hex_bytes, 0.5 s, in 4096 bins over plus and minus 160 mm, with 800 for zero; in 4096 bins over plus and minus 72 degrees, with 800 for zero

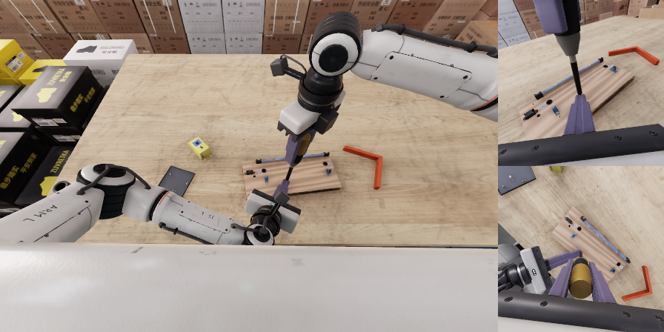R 117 401 279, 0 100 0, 76 0 65, 34. L 112 549 265, 38 52 76, 89 0 -45, 0. Base. Camera 597, 0 86 52, 100 0 0

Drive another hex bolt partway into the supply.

7FC7FE7FC7F9804800CF7800800800800800800FFF800800800
